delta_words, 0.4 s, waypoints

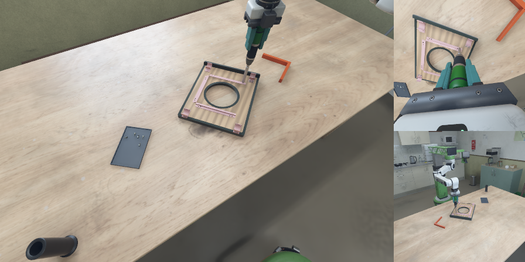R 191 352 546, 0 100 1, 99 0 15, 31. Base. Head -31 59. Camera 544, 0 86 51, 100 0 0

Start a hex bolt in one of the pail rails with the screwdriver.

R right 1 up 1 near 2 tipaway 0 close 30 B500500500
